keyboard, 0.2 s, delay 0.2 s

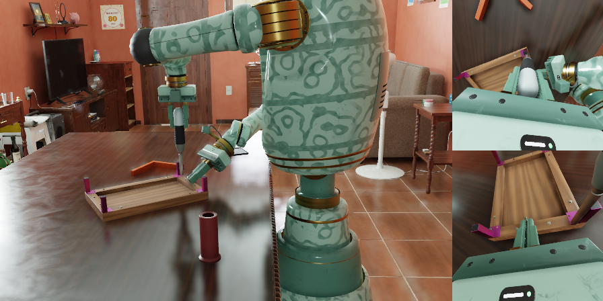R -116 444 1355, -71 56 -43, -52 1 86, 2. L -156 287 1429, 0 100 3, 100 0 -7, 32. Base. Camera 483, -1 26 97, 100 3 0

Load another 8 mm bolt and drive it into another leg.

R> x1 L> r7 x9
